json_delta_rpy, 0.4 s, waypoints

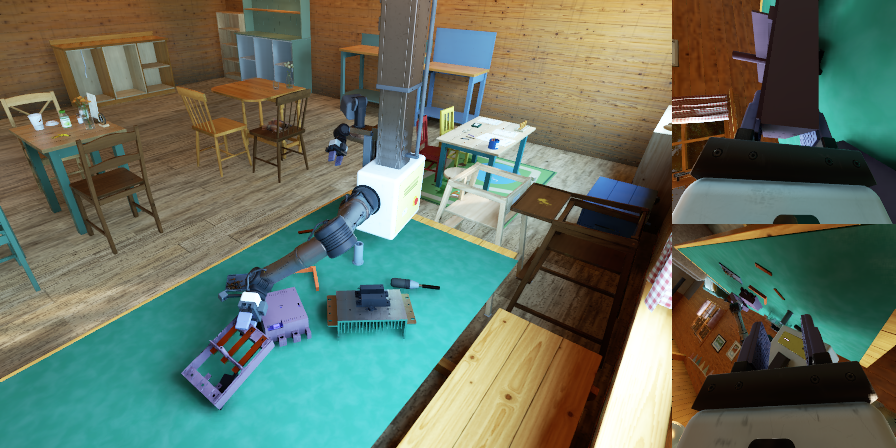R 418 -233 211, -20 74 -65, -38 -67 -64, 41. L 100 819 107, -35 88 -32, 9 -31 -95, 42. Base. Camera -586 1422 1024, 44 -73 -53, -86 -52 0

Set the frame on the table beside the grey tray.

{"right": {"position": {"x": 0.3, "y": -0.1, "z": 0.1}}, "left": {"position": {"x": 29.7, "y": -72.6, "z": 4.9}, "rotation": {"roll": -0.9, "pitch": -0.5, "yaw": -0.1}, "grip": 0.34}}
